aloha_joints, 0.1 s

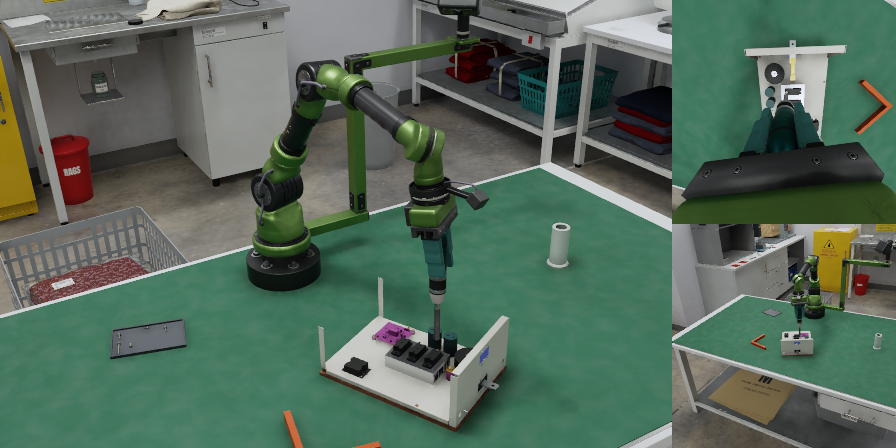R joints -19 25 -14 77 -14 84 124, 486 94 233, 13 8 -99, 58 -81 1, 30. Camera 1417 -569 905, -79 40 -46, 47 88 -4
[-0.332, 0.442, -0.243, 1.347, -0.241, 1.462, 2.168, 0.32]

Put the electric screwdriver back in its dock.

[-0.334, 0.457, -0.241, 1.362, -0.223, 1.424, 2.181, 0.00]
